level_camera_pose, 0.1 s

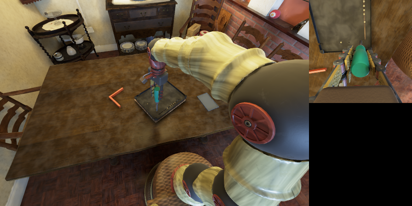R 17 551 444, 1 100 1, 63 0 -78, 34. Base. Camera 1536, 0 82 57, 100 0 0
R504638361501600501563500422034 B500500500

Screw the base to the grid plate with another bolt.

R503640360501600501563500422000
